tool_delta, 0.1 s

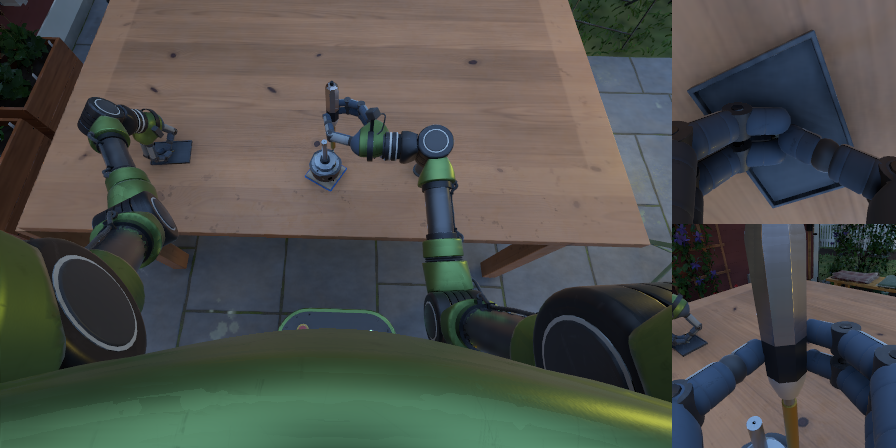R -4 594 500, -69 11 71, 71 -2 70, 22, tips 0 -19 144, 12 20 146, -12 20 145. L -499 820 546, 1 100 0, 44 0 90, 0, tips 0 6 128, 12 -5 130, -12 -5 130. Base. Camera 825, 0 93 36, 100 0 0

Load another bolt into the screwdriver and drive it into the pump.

R501500500500500500485t500523490i500480492m500479491 L500500500500500500506t500506501i500494500m500495500 B500500500
